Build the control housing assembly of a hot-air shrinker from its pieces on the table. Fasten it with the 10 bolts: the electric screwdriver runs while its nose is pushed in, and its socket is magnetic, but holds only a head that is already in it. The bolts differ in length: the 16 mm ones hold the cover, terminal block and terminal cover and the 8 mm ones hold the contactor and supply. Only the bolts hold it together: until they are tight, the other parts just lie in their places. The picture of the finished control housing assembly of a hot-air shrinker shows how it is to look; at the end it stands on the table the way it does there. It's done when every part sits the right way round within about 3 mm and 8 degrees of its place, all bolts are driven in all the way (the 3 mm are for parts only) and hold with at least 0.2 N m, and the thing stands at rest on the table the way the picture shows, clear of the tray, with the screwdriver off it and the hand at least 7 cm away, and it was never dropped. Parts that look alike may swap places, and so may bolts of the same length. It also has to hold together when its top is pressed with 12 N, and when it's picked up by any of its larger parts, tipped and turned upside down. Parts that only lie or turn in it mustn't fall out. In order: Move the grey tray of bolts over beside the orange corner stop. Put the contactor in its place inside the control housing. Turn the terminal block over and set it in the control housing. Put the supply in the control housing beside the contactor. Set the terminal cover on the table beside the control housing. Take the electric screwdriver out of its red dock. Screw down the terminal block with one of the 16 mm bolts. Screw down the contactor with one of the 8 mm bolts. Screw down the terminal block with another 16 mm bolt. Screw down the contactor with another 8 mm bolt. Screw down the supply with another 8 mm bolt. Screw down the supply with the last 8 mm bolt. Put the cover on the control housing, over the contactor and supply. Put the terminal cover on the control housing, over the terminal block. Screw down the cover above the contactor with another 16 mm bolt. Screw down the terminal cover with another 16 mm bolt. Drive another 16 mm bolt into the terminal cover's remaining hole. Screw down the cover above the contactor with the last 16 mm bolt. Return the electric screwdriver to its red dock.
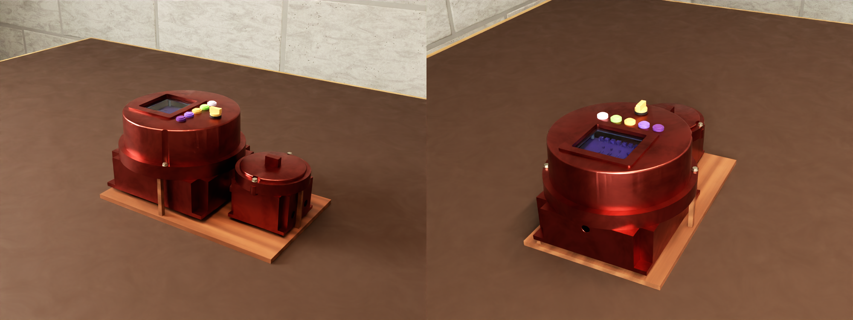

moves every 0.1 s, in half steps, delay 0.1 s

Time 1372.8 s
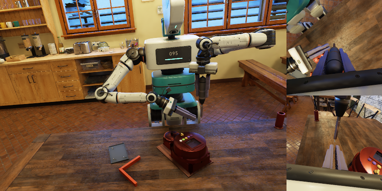C523 R559640482585546474471500404007e428605515 L567605480500600500587500452036e642541487

hold
hold
hold
hold
hold
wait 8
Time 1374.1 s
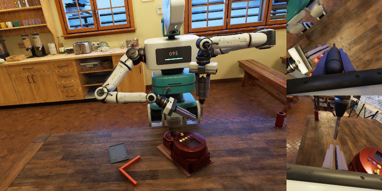C523 R559640482585546474471500404007e428605515 L567605480500600500587500452036e642541487

hold
hold
hold
hold
hold
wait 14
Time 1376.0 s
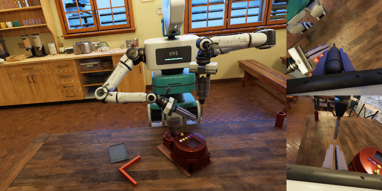C523 R559640482585546474471500404007e428605515 L567605480500600500587500452036e642541487

hold
hold
hold
hold
hold
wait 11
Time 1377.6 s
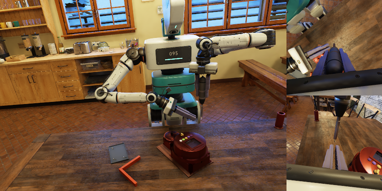C523 R559640482585546474471500404007e428605515 L567605480500600500587500452036e642541487

hold
hold
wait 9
R494500499504502499500 L500496500
R485500497512506500500 L500492498
R468498491524512500500 L494488487
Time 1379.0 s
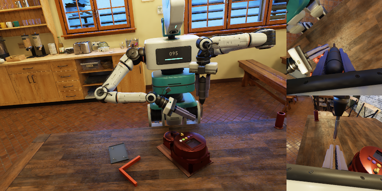C523 R558640482585547475469504405007e427604515 L567605480500600500587500452036e642540487

R451498486538520497500 L487488470498500500500
R436498483550528497500 L477494449
R425500479559534498500 L469500430496500503500
R419504480560536497500e456446518 L469512428494500503500
R421506479559536498500 L473526438494500503500
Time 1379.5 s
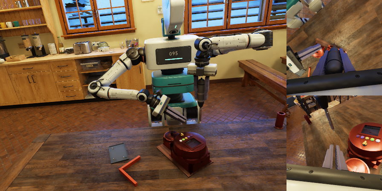C523 R539639477579557477447546429007e417593520 L561605465499600498587500452036e636542482

R421508477559538498500 L482538456496500503500e483516487
R419510478559542500500 L490548475
R417512476557544500500 L496548491
R419516478557544500500 L498538498
R419518478555546502500 L500524502
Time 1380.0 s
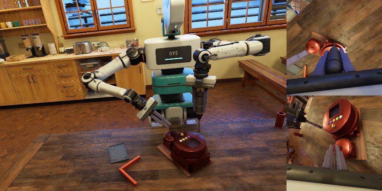C523 R517642470571567481430571489007e409582526 L558617459498600496588500452036e633547480

R421520479553546503500 L500512502
R421522477551548503500 L500504502
R419526478549550503500
R417528478549552503500
R415530477550554505500
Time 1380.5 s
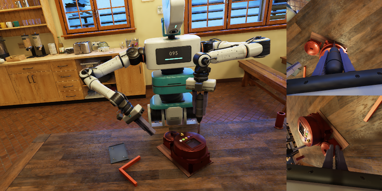C523 R494649464562577486440558555007e407578530 L558619459498600496587500452036e633548480

R417530476546554506500
R421532477544554506500
R421536477542554509500
R419540478542556509500
R421540479538556509500
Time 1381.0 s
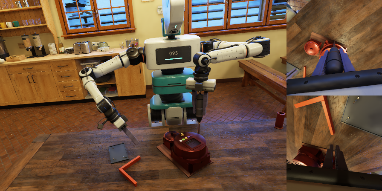C523 R472658458551585491479523595007e407578529 L558619459498600496587500452036e633548480

R428538482534552508500
R445532485526542508500
R464522490517528505500
R477512494509514505500
R489504498502506502500
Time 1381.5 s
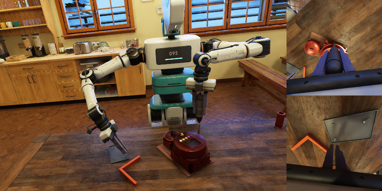C523 R458666454544590494512501599007e408579526 L558619459498600496587500452036e633548480

hold
hold
hold
hold
hold
hold
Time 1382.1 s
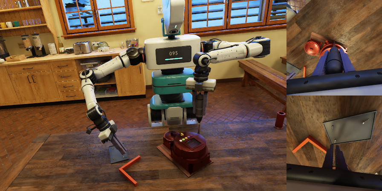C523 R458666454544590494513501599007e408579526 L558619459498600496587500452036e633548480

hold
hold
hold
hold
hold
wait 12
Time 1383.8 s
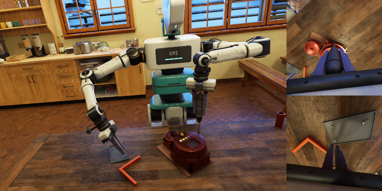C523 R458666454544590494513501599007e408579526 L558619459498600496587500452036e633548480

hold
hold
hold
hold
hold
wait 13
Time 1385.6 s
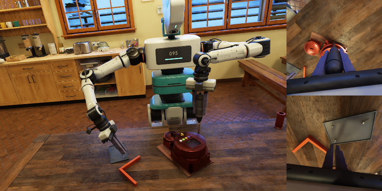C523 R458666454544590494513501599007e408579526 L558619459498600496587500452036e633548480

hold
hold
hold
hold
hold
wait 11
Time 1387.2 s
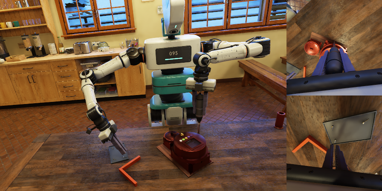C523 R458666454544590494513501599007e408579526 L558619459498600496587500452036e633548480

hold
hold
hold
hold
hold
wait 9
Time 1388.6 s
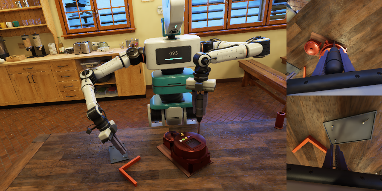C523 R458666454544590494513501599007e408579526 L558619459498600496587500452036e633548480

hold
hold
R500500500500500500503
R502506500500500502503 L498498500
R502512500502500502503 L494500499
R504520499502500500503 L490504500
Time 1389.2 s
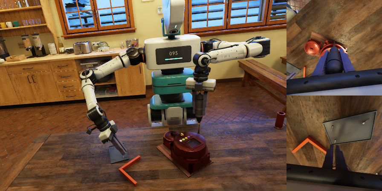C523 R458667454543590494513500599010e409580525 L558619459498600496587500452036e633548479

R506526501500500500500e505504491 L488506500
R506524501500500500497 L490504500
R506516499 L496502499
R504512499 L498502500
R502510500 L498502500
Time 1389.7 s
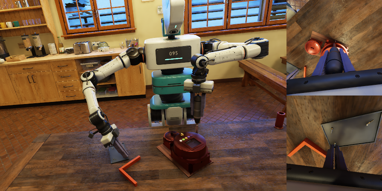C523 R460673454544590495513500599005e410582523 L556621459498600496588500452036e631549478

R500508500 L500504500
R498504502500500502495 L500506500
L500506502
R500502500500500500500 L500508502
L500506500
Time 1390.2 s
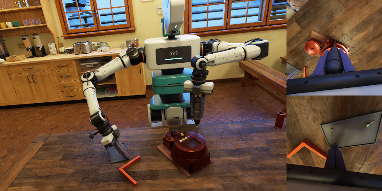C523 R460674454543590495513500599002e410582523 L556623459497600496587500452036e631550478

L500504500
L500502500
hold
hold
hold
L500498500
hold
hold
hold
hold
L500500500
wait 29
R500498500 L498504498502500500500
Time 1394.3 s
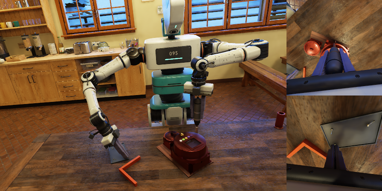C523 R460674454543590495513500599002e410582523 L556624459497600496587500452036e631551478

R498494500 L497508496504500497500
R496484501 L497510496
R494472501498498500500
R505460505492488499500
R524452510485476497500 L500506500
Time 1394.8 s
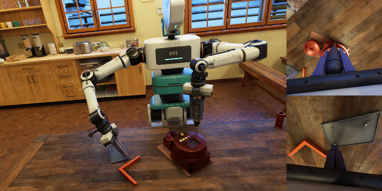C523 R459669455543590494511501599002e409579525 L555625458499600498587500452036e629551477

R549450514477462494500
R572454516468448493500 L500508500
R587458519462442494500
R591460520460440495500
R591462522459440495500
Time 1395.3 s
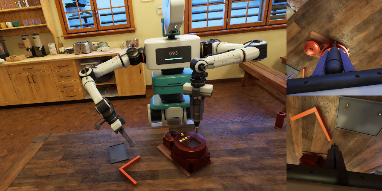C523 R477656459550586490468529590002e407577528 L555625458499600498587500452036e629552477

R593464522456440494500
R593466522454440494500
R593468520453440496500
R595472520453444496500 L500508500
R593476520451446499500e514516475
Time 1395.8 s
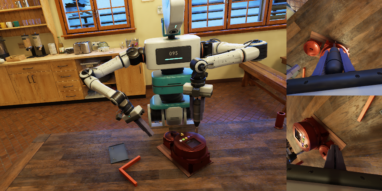C523 R502647465560579486431560539002e409580525 L555625458499600498588500452036e629552477

R591480522449446499500 Le500496502
R593478520447446499500e521524470
R593482520447448499500
R591486520447452499500
R591490522445452500500
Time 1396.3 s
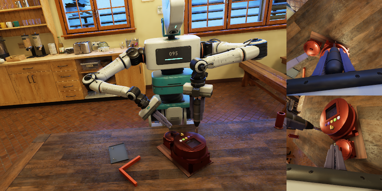C523 R528641471569570481428562469002e416588516 L555625458499600498588500452036e629550477

R591490520443452502500
R593492522441454502500e550536459 L500508500
R593494522440456503500
R587498519441460502500
R576502519448464503500
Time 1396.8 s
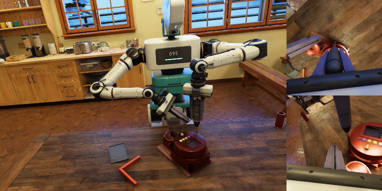C523 R554639477577560477454527415002e430599506 L555625458499600498588500452036e629550477

R559502514460472503500
R540502509472482503500e529510483
R521502504486490500500 L500508500
hold
R500500498500500500500
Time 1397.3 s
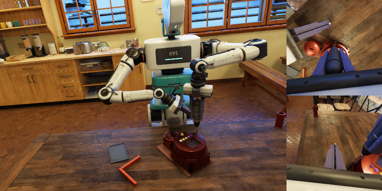C523 R566640480580555476471500404002e437602503 L555625458499600498588500452036e629550477

hold
hold
hold
L500508500
hold
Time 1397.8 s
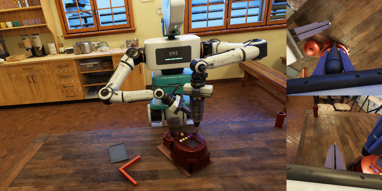C523 R566639480580555476471500404002e437602503 L555625458499600498588500452036e629550477

hold
hold
hold
hold
hold
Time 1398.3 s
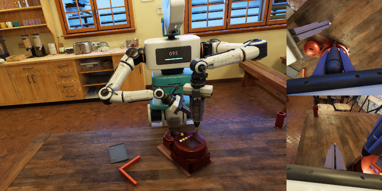C523 R566639480580555476471500404002e437602503 L555626458499600498588500452036e629550477

hold
L500508500
hold
hold
hold
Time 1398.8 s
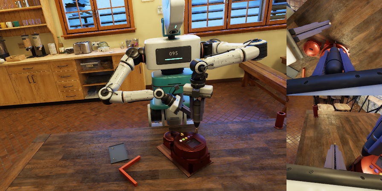C523 R566639480580555476471500404002e437602503 L555626458499600498588500452036e629551477

hold
hold
hold
L500508500
hold
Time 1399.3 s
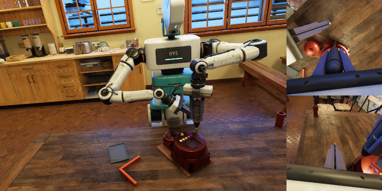C523 R566639480580555476471500404002e437602503 L555626458499600498588500452036e629551477

hold
hold
hold
hold
L500508500
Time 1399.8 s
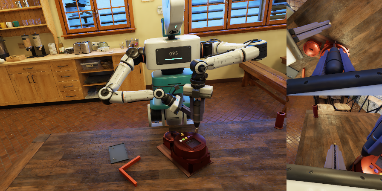C523 R566639480580555476471500404002e437602503 L555626458499600498588500452036e629551477

hold
hold
hold
hold
hold
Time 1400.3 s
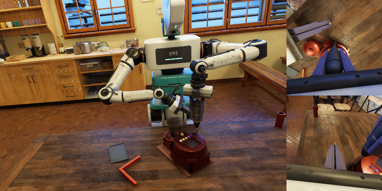C523 R566639480580555476471500404002e437602503 L555626458499600498588500452036e629551477

hold
hold
L500508500
hold
hold
hold
hold
L500508500
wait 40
L500508500
hold
hold
hold
hold
hold
hold
hold
hold
hold
hold
hold
hold
hold
hold
hold
hold
hold
hold
hold
hold
L500506500
L500502500
L500494500
L500486502
L500470502
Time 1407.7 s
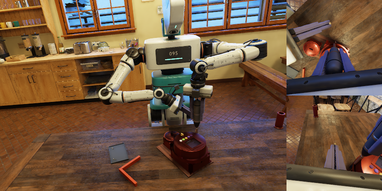C523 R566640480580555476471500404002e437602503 L555625458499600498587500452036e629550477

L500448500
L502438500
L502438500
L500450500
L500466502
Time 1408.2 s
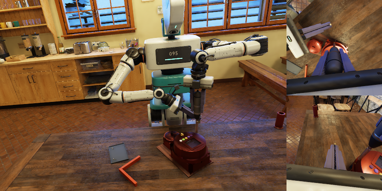C523 R566639480580555476471500404002e437602503 L556612458498600498588500452036e630544479

L500482500
hold
hold
hold
hold
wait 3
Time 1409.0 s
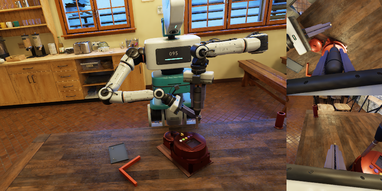C523 R566640480580555476471500404002e437602503 L556609458499600498587500452036e629543479

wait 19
L500496502
L504490509
L510482521
L521468537502500500500
L529456552
L533452559502500498500
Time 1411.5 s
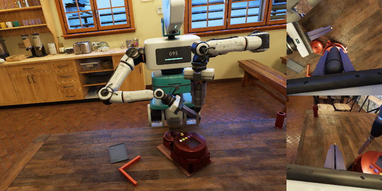C523 R566640480580555476471500404002e437602503 L559604464498600498588500452036e635541482

L531458560
L524474546504500497500e522482520
L516490532
L509504519
L503510508
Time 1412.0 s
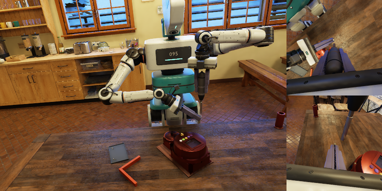C523 R566640480580555476471500404002e437602502 L565597477500600499587500452036e640537486

L500510502
L498506500
hold
L500498500
hold
